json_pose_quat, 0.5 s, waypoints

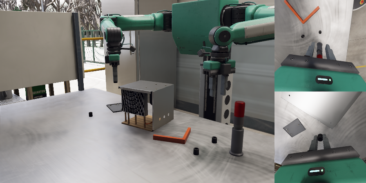R 635 -99 215, 0 0 -100, 61 79 0, 19. L 520 389 205, 0 0 -100, -93 35 0, 38. Camera 1343 864 438, -64 -73 -24, -75 67 -3
{"right": {"position": [0.635, -0.099, 0.215], "rotation": [0.001, 0.325, 0.946, 0.000], "gripper": 0.019}, "left": {"position": [0.520, 0.389, 0.205], "rotation": [0.002, 0.568, -0.823, 0.000], "gripper": 0.038}}

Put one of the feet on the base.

{"right": {"position": [0.631, -0.043, 0.221], "rotation": [-0.002, 0.261, 0.965, 0.001], "gripper": 0.000}, "left": {"position": [0.520, 0.388, 0.153], "rotation": [0.004, 0.706, -0.708, 0.000]}}
